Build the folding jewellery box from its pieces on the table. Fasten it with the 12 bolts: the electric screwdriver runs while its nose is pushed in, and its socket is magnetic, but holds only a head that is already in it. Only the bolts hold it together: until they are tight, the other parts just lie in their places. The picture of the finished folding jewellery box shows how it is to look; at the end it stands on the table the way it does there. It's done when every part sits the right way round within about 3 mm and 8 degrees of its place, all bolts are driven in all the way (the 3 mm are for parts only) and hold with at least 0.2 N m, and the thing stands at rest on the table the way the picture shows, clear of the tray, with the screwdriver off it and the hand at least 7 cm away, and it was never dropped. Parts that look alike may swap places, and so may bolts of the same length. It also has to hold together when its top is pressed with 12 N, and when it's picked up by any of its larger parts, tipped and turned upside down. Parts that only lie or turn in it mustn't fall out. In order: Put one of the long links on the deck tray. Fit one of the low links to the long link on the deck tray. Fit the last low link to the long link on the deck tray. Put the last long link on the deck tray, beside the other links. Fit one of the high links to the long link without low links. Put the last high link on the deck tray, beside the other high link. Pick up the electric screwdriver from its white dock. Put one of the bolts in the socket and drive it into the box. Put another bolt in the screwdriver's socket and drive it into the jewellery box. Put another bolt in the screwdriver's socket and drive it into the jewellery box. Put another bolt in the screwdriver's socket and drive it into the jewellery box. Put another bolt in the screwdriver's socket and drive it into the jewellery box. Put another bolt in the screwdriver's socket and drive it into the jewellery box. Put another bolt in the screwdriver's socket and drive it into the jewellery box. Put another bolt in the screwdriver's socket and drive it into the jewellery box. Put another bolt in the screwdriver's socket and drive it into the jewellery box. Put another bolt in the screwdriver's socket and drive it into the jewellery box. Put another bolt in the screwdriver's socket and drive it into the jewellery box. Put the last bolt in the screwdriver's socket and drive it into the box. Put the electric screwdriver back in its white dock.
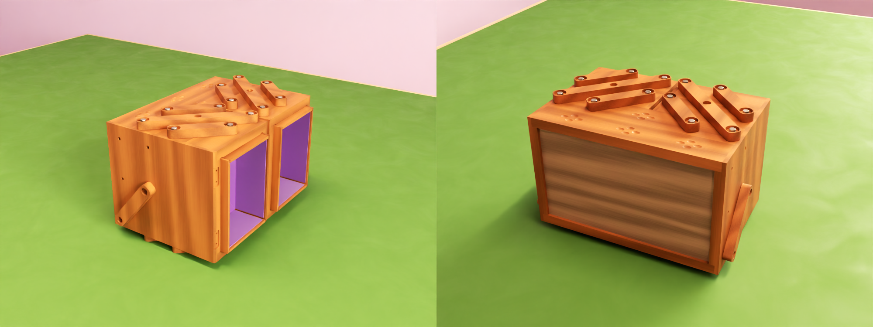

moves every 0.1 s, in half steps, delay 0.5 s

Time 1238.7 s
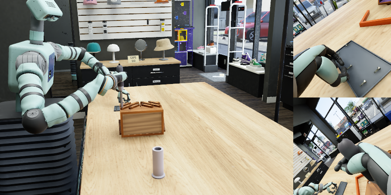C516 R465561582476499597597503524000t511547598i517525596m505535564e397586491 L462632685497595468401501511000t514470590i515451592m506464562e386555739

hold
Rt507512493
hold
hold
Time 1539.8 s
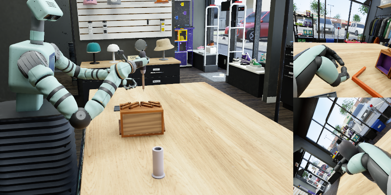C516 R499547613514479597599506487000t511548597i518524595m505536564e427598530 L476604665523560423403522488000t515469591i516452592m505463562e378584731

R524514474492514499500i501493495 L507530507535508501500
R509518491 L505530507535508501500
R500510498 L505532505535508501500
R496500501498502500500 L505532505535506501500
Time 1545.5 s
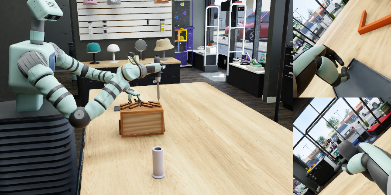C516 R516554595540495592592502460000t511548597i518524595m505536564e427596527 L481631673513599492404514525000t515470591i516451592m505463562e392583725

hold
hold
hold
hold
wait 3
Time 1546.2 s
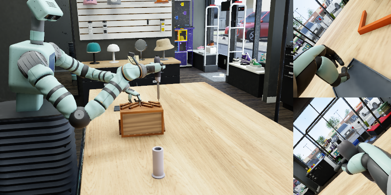C516 R516554595540495592592502460000t511548597i518524596m505536564e427596527 L481631673513599492404514525000t515470591i516451592m505463562e392583725

hold
hold
hold
hold
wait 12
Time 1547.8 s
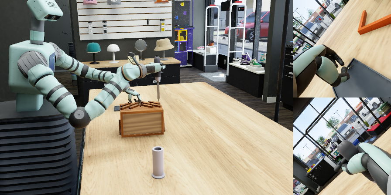C516 R516554595540495592592502460000t511548597i518524596m505536564e427596527 L481631673513599492404514525000t515470591i516451592m505463562e392583725

hold
R498498500
R496502501500498500500
R496506503
R498506502500500500500
R498504500
R498502498i502493494
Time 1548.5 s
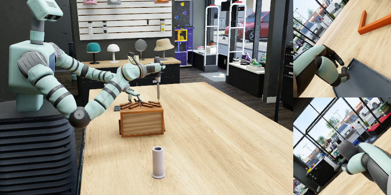C516 R516554595540495592592502460000t511548597i518524596m505536564e427597527 L481631673513599492404514525000t515470591i516451592m505463562e392583725

R498502500500500500500
R496502501
R496502501i501495497
hold
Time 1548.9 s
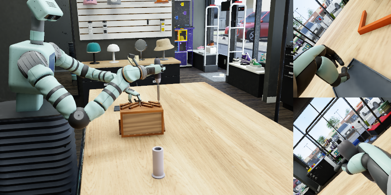C516 R516556596539495592592502461000t511548597i518524596m505536564e426597527 L481631673513599492404514525000t515470591i516451592m505463562e392583725

hold
Ri502493495
hold
hold
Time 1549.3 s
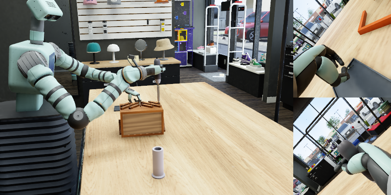C516 R516557596539495592592502461000t511548597i518523595m505536564e426598528 L481631673513599492404515525000t515470591i516451592m505463562e392583725

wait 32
Ri502493494
hold
hold
R498498498i501495497
R498496498
hold
Ri502493495
Ri502492494
R496496501
hold
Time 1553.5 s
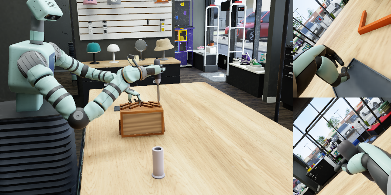C516 R516557596539495592592502461000t511548597i518524596m505536564e426598527 L481631673513599492404514525000t515470591i516451592m505463562e392583725

R496496499i502493495
Ri501494495
hold
R496496501
R496498501
R496498501
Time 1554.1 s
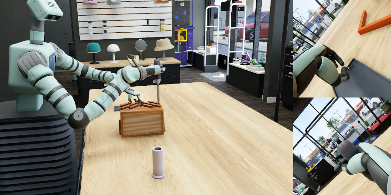C516 R516557596539495592592502461000t511548597i518524596m505536564e426598528 L481631673513599492404514525000t515470591i516451592m505463562e392583725

R496498499
hold
hold
R500496498
R499496496
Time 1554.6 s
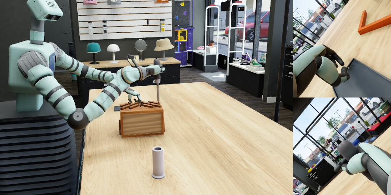C516 R516557596539495592592502461000t511548597i518523595m505536564e426598528 L481631673513599492404514525000t515470591i516451592m505463562e392583725

R498496498
R498496502t507511494
R498498502
R498498502i501495497
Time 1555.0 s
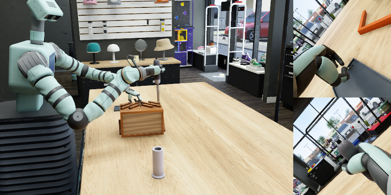C516 R516557596539494592592502461000t511548597i518523595m505536564e426598527 L481631673513599492404514525000t515470591i516451592m505463562e392583725

hold
R496496503i501494496
R496498501t507510495i502493495
R498498498i502493494
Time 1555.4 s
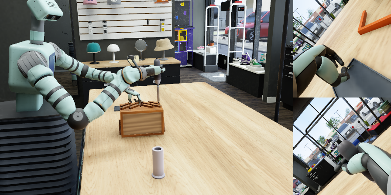C516 R516557596539494592592502461000t511548597i518524595m505536564e426598528 L481631673513599492404514525000t515470591i516451592m505463562e392583725

hold
Ri501494496
Ri501496497
Rt507511494i501495497
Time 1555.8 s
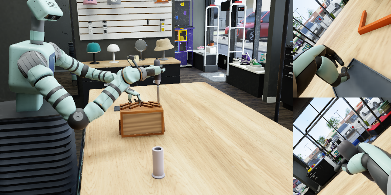C516 R516557596539494592592502461000t511548597i518524596m505536564e426598528 L481631673513599492404514525000t515470591i516451592m505463562e392583725

Ri501494495e483544588
Ri501494496
Rt507510495
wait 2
Ri502493495
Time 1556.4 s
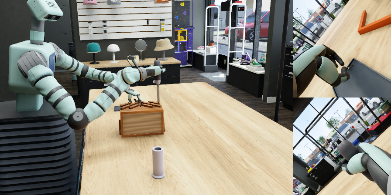C516 R516557596539495592592502461000t511548597i518524595m505536564e424602535 L481631673513599493404514525000t515470591i516451592m505463562e392583725

hold
hold
hold
hold
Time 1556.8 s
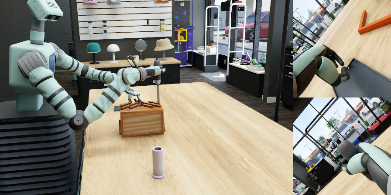C516 R516558596539495592592502461000t511548597i518524596m505536564e423604539 L481631674513599492404514525000t515470591i516451592m505463562e392583725

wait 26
Ri502493494
hold
hold
Ri501495497
hold
hold
Ri502493495
hold
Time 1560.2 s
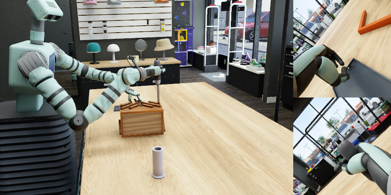C516 R516558596539495592592502461000t511548597i518524596m505536564e423604539 L481631673513599492404514525000t515470591i516451592m505463562e392583725

R498498498
R498500498
R496502499
R496504501
R498506500
hold
R500504498
R500504498
R500504498
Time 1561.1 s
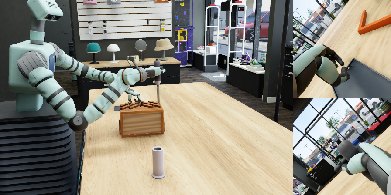C516 R516558596539494592592502461000t511548597i518524596m505536564e423604539 L481631673513599492404514525000t515470591i516451592m505463562e392583725

R500504498
hold
hold
R499504496
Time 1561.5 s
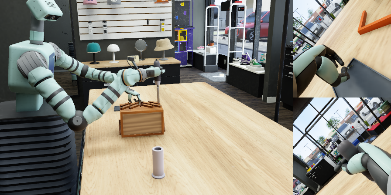C516 R516559596539495592592502461000t511548597i518524596m505536564e423604538 L481631674513599492404514525000t515470591i516451592m505463562e392583725

hold
hold
R500504498
hold
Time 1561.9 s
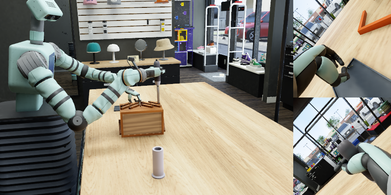C516 R516559596539496592592502461000t511548597i518524596m505536564e423604538 L481631674513599492404514525000t515470591i516451592m505463562e392583725

hold
hold
R498504498
hold
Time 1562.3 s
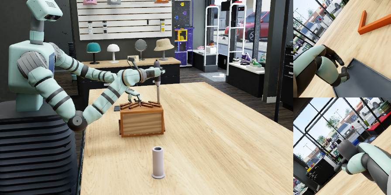C516 R516559596539496592592502461000t511548597i518524596m505536564e422604538 L481631674513599492404514525000t515470591i516451592m505463562e392583725

R500504498
hold
R500504498
hold
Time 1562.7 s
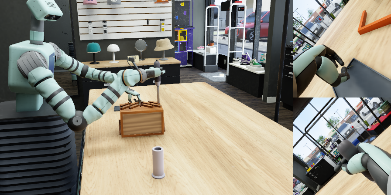C516 R516560596539496592592502461000t511548597i518524596m505536564e422605538 L481631674513599492404514525000t515470591i516451592m505463562e392583725

hold
hold
R500504498
hold
